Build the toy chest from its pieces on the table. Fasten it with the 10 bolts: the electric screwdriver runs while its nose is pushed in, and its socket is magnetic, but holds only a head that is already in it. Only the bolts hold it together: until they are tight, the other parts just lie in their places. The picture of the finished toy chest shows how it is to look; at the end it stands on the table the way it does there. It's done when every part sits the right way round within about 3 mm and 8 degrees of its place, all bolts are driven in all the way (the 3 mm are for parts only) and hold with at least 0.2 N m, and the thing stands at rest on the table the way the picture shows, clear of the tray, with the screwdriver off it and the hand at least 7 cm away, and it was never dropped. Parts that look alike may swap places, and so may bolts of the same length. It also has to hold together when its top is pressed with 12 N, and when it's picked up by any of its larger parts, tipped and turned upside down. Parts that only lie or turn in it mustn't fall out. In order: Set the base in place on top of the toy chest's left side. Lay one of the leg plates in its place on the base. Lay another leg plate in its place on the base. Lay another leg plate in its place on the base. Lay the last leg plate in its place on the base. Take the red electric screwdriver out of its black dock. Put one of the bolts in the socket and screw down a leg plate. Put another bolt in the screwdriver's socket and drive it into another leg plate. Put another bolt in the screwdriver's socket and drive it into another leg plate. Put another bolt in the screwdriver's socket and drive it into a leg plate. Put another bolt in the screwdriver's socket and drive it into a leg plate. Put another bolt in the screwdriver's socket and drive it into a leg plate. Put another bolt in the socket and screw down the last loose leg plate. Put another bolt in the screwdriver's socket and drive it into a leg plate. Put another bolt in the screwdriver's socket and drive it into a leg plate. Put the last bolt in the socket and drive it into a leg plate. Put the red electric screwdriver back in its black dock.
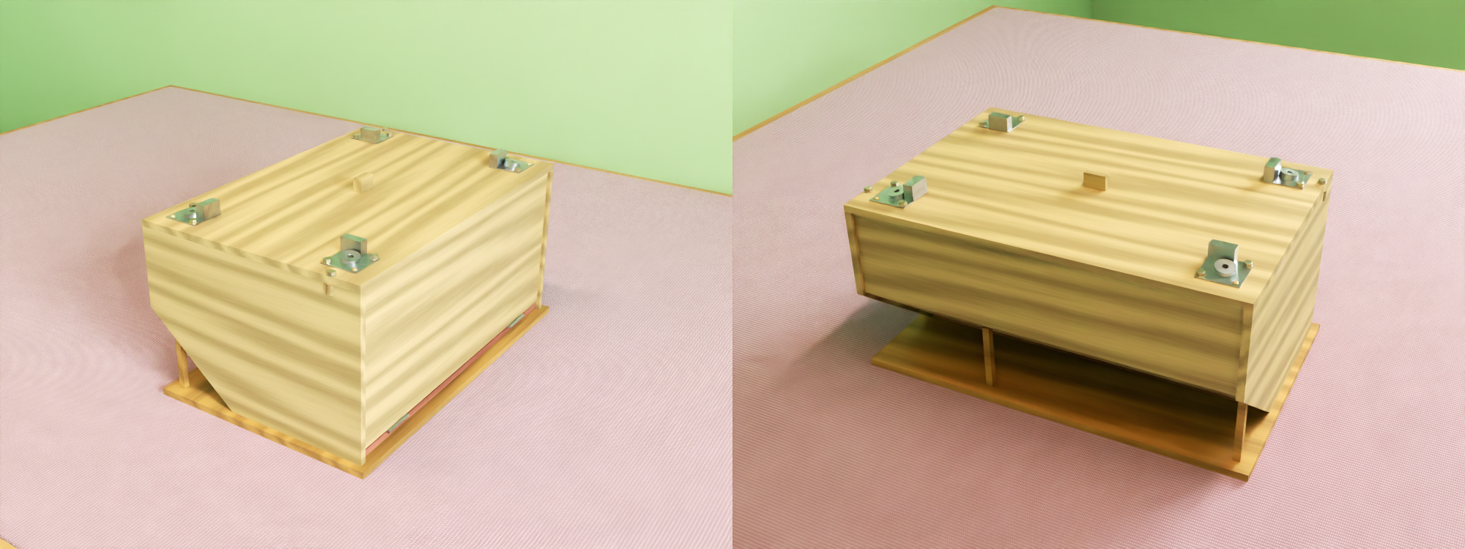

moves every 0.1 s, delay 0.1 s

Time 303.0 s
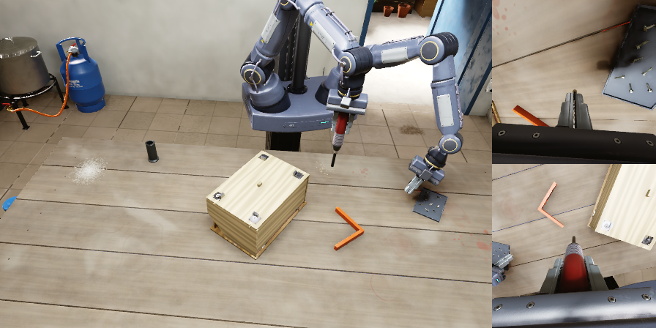C542 R577668478500600500403500525032e541586544 L652740482460591489584532457002e657621528

L463489500511474516500e496499498
L464490499512475517500
L463490499513476517500
L464489499514476518500
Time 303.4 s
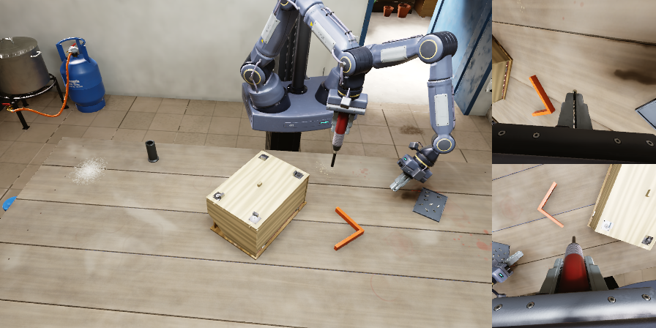C542 R577668478500600500403500525032e541586544 L637736481444582485583556496002e655620528

L463489499515477518500
L464489499516478518500
L462489499518479518500
L464489499519480518500e495505493
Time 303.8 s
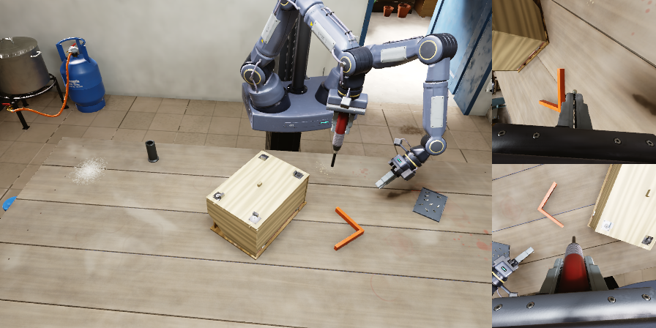C542 R577668478500600500403500525032e541586544 L622731480430569481560571536002e655621527

L464489499519481519500
L464488499520482519500
L464488499521484519500
L464488499522485520500
